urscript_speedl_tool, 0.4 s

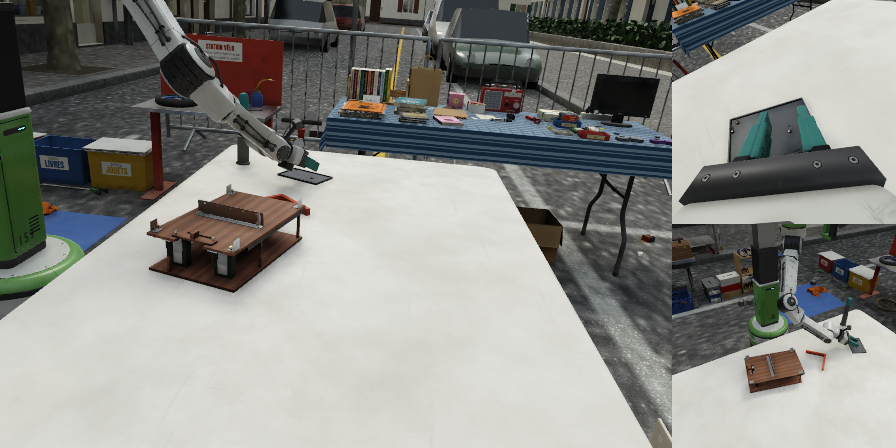R -52 455 1658, 58 47 67, 75 0 -66, 38. Base. Camera 1266, 2 36 93, 100 -7 0

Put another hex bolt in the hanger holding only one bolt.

speedl(in_tool([-0.015, 0.002, 0.014, 0.03, -0.01, -0.02]), a=5)
rq_move(228)
set_base([0.000, 0.000, 0.000])
